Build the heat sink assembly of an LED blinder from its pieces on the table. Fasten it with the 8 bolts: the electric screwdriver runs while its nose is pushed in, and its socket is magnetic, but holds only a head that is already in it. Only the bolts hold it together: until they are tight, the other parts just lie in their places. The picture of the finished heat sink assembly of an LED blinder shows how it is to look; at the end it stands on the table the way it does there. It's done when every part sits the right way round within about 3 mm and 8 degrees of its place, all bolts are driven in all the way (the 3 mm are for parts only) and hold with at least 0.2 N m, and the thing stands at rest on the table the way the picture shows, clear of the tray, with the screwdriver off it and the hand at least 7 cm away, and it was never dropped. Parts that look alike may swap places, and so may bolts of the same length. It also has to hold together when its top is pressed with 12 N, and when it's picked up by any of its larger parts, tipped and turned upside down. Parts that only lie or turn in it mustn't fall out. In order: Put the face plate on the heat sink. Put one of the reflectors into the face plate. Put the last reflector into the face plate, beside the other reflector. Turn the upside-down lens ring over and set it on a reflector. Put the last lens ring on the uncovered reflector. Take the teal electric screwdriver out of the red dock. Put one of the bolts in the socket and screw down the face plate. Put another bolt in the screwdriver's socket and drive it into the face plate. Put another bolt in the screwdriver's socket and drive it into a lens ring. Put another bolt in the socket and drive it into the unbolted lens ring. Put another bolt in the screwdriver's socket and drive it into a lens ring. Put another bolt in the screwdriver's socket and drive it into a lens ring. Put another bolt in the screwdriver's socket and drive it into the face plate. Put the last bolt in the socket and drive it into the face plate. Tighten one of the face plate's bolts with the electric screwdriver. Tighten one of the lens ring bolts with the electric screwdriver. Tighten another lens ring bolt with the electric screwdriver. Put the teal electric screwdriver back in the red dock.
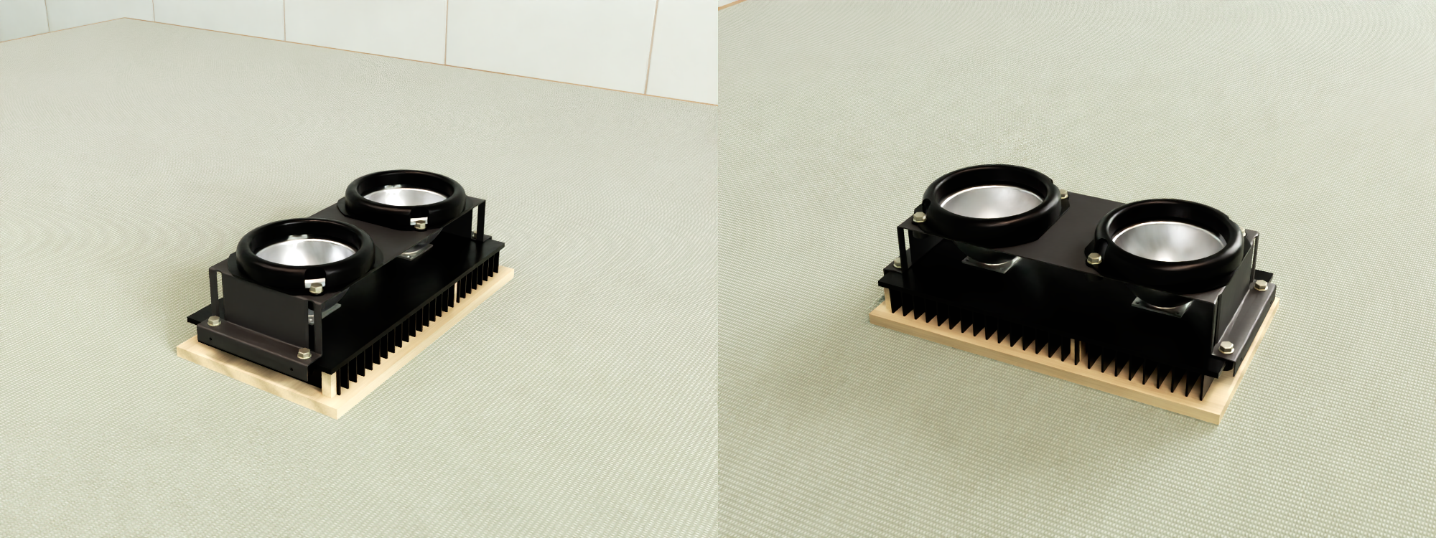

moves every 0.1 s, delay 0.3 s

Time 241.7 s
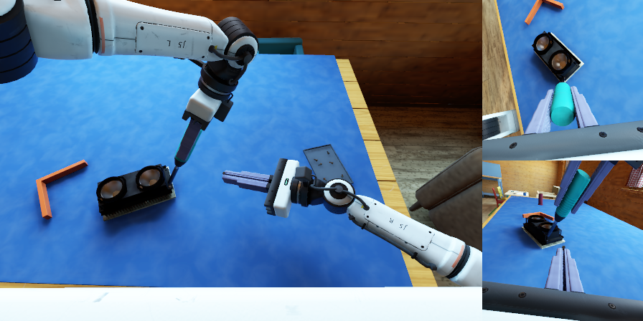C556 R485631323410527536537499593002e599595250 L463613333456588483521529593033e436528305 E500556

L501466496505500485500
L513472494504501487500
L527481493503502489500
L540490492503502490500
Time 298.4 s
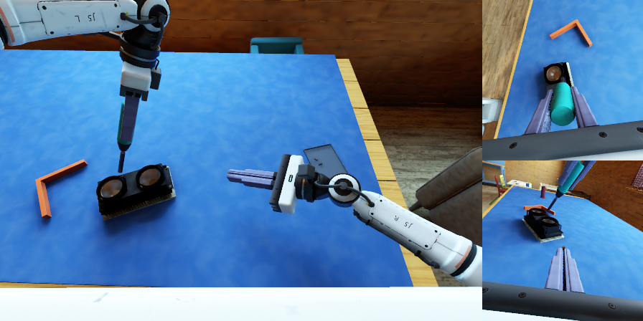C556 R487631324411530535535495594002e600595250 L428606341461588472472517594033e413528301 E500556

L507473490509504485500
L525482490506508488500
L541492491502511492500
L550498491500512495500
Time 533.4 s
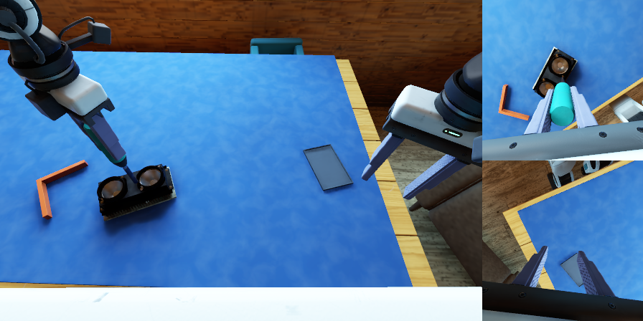C556 R563595297499600500415499553061e624545262 L434599320499600499586500448033e374526274 E500556

L500510499
L499506500
L500504501
L500503500500509500500
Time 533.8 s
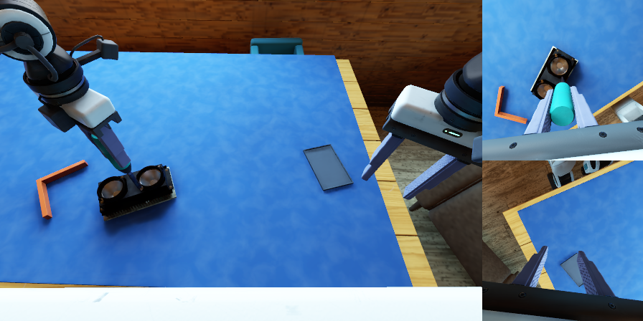C556 R563595297499600500415499553061e625545262 L434605320499600499586500448033e374529274 E500556

L500501499500520500500
L500500499500526500500
L501499500500527500500e501497500
Re500500499 L502499501500527500500
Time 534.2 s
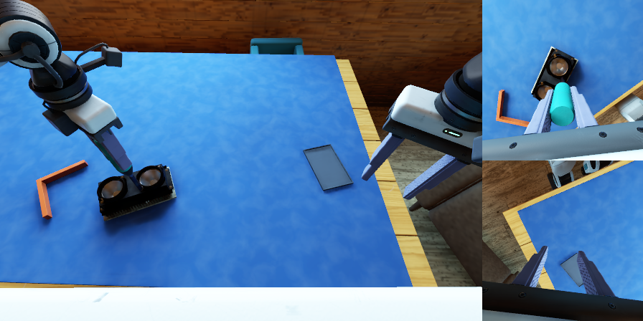C556 R563595297499600500415499553061e624545262 L434608320499600499580500440033e374530274 E500556

L501499501500527500500
L500499501500527499500
L499500501500527499500
L498499501500527500500
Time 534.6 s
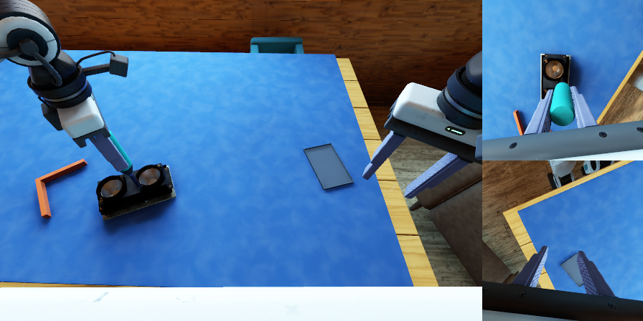C556 R563595298499600500415499553061e624545262 L434608319499600499545500411033e374528274 E500556

L498499500501527500500
L499499499501527500500
L500500498500527500500
L501500499500527501500
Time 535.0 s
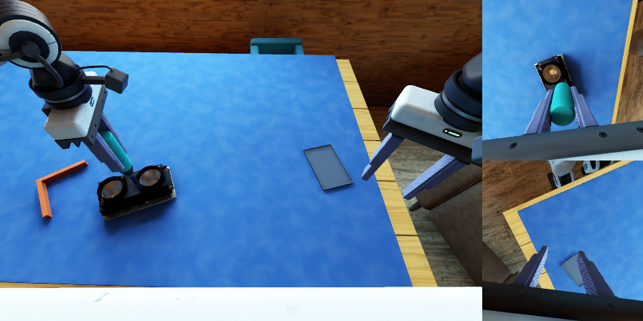C556 R563595297499600500415499553061e624545262 L432608318500600499505499400033e374529274 E500556

L501500500500528501500
L500500500500528501500
L500500500500527500500
L500500500500527500500
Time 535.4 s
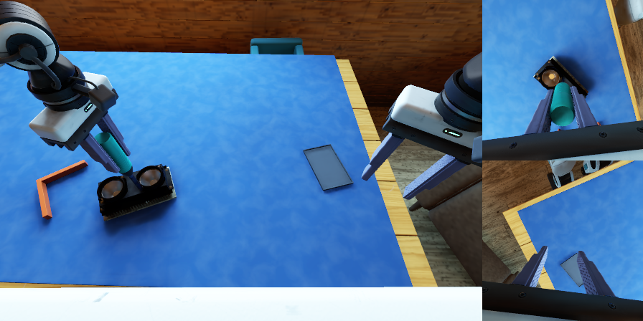C556 R563595297499600500415499553061e624545262 L432608318499600500463500407033e374530274 E500556

L500500501500527500500
L500500500499527500500
L500500500500527500500
L500499500500519500500e501497501
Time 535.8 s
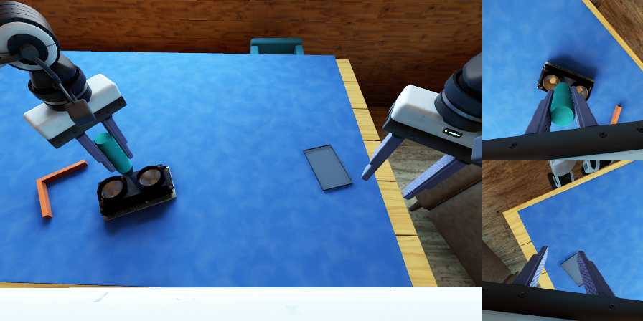C556 R563595297499600500415499553061e625545262 L431608318500600500432500426033e373530274 E500556

hold
hold
L500499500500500501500
hold
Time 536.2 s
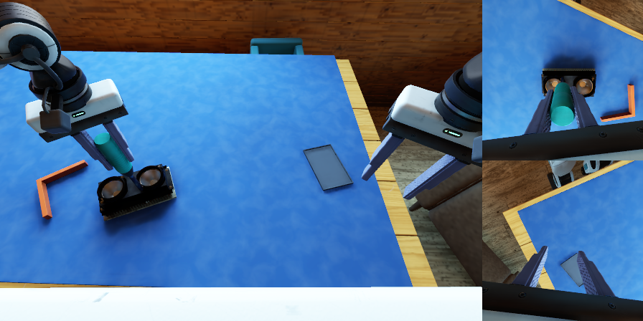C556 R563595297499600500415499553061e625545262 L430608319500600500412500452033e374530274 E500556

L500499499
L500499499500500500500
hold
L500500500
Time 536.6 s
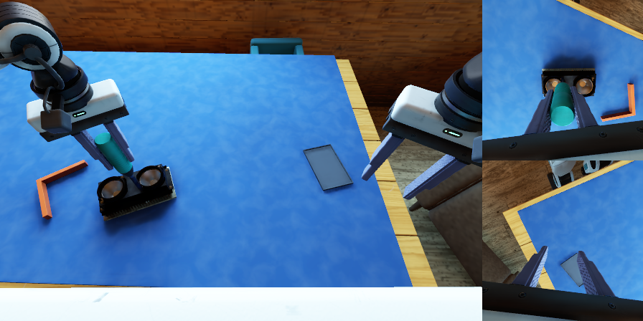C556 R563595297499600500415499553061e624545262 L430608319499600500412500452033e374530274 E500556

hold
hold
hold
hold
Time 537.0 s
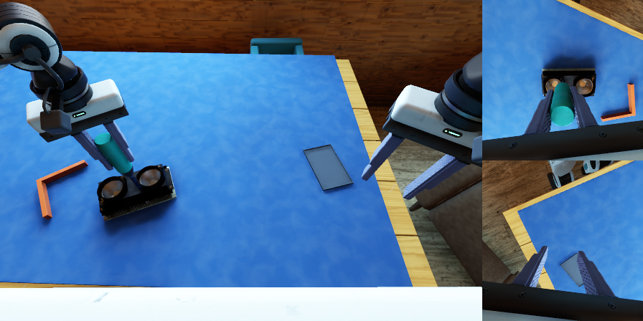C556 R563595297499600500415499553061e624545262 L430608319500600500412500452033e374530274 E500556

hold
hold
hold
L500501500
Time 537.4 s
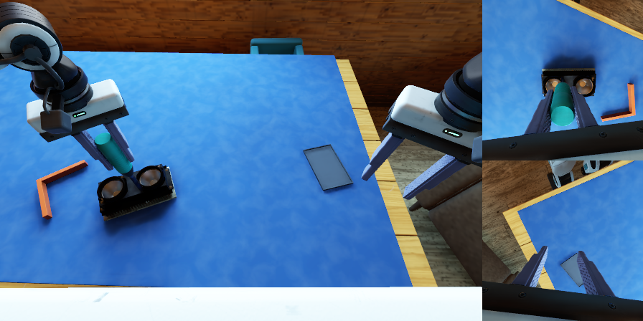C556 R563595297499600500415499553061e624545262 L430608319500600500412500452033e374530274 E500556

L500502499
L500504498
L499505498
L499506498
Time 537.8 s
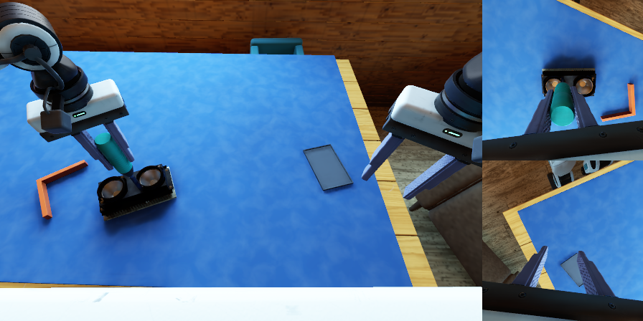C556 R563595297499600500415499553061e624545262 L430608319499600500412500452033e374530274 E500556

hold
L499505498
L499505498
L499506498
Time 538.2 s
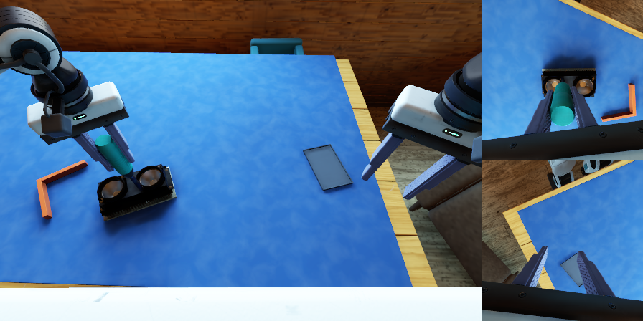C556 R563595298499600500415499553061e624545262 L430609319500600501412500452033e373531274 E500556

hold
hold
L499506499
hold
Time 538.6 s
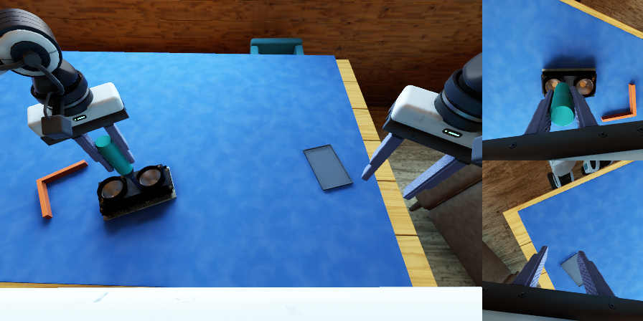C556 R563595298499600500415499553061e624545262 L430609319500600501412501452033e373531274 E500556

hold
hold
hold
hold
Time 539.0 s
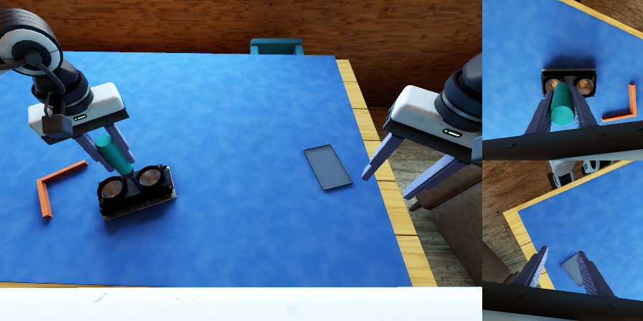C556 R563595298499600500415499553061e624545262 L430610319500600501412500452033e373531274 E500556

hold
L499505498
hold
hold
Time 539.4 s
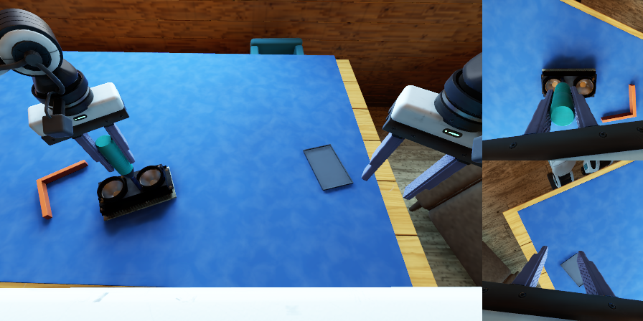C556 R563595298499600500415499553061e624545262 L430610319500600501413500451033e373531274 E500556

hold
hold
hold
hold
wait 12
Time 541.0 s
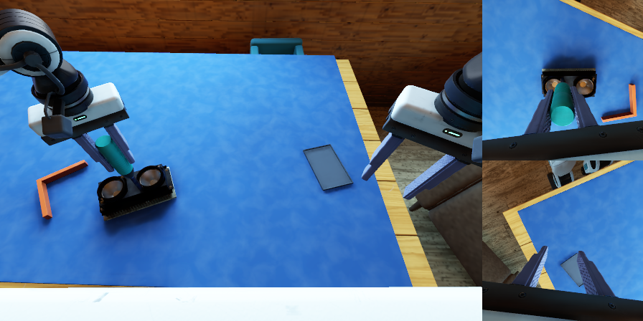C556 R563595298499600500415499553061e624545262 L430610319500600501412500452033e373531274 E500556

hold
hold
hold
hold
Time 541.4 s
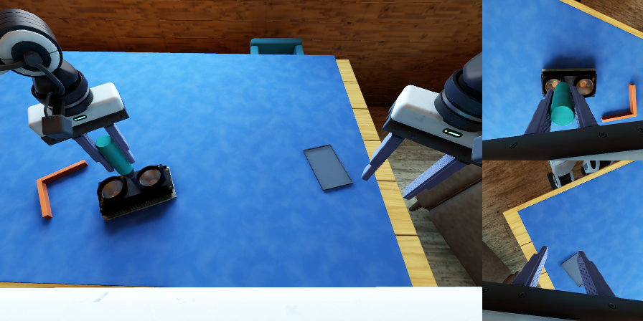C556 R563595298499600500415499553061e624545262 L430610319500600501412500452033e373531274 E500556

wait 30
L499503499
L500499501
L499498501499500499500
L497500500500500497500
L493501498502500494500
